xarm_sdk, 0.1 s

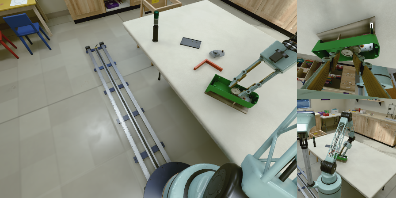R 510 -231 95, -29 58 -76, -87 -49 -4, 51. Base. Head 2 57. Camera 50 213 664, 55 2 -84, 4 -100 0
arm.set_servo_cartesian([509.5, -231.0, 94.8, -176.9, 40.3, -58.4])
arm.set_gripper_position(247)
base.move(0.0, 0.0, 0.0)
head.move(2.5, 56.6)

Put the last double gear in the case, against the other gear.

arm.set_servo_cartesian([509.5, -231.0, 97.3, -176.9, 40.3, -58.4])
